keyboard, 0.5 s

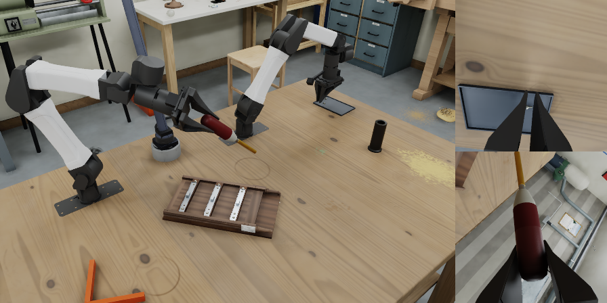R -47 504 838, 93 27 -23, 36 -63 69, 35. L 369 746 1427, 1 100 0, -58 0 82, 11. Camera 782, -1 58 82, 100 2 0

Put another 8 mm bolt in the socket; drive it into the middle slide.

R> x5 L> d16 r2 w4 q55
